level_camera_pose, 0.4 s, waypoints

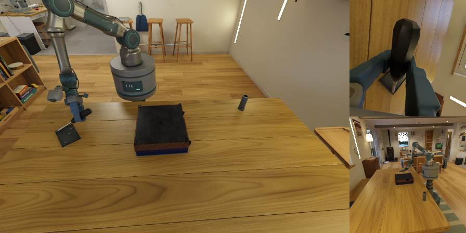R -543 639 675, 30 65 -69, -6 -71 -70, 31. Base. Camera 1467, 1 67 75, 100 -2 0
R364660419530565431494429430031 B500500500

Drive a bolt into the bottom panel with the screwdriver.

R364660419530574440501437422000
